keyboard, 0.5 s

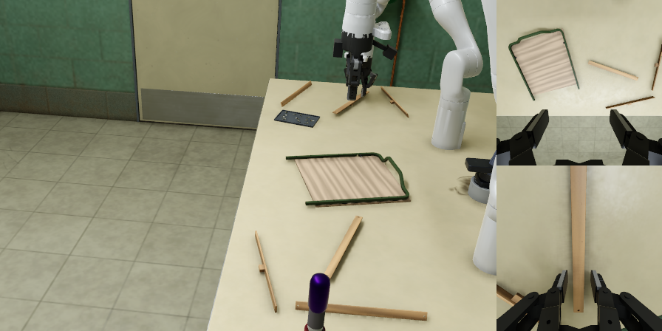R 457 836 2164, 0 100 0, -82 0 58, 35. L 270 525 1366, 0 100 0, -12 0 -99, 85. Camera 884, 1 48 88, 100 -3 0

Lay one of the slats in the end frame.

R> d1 f13 s1
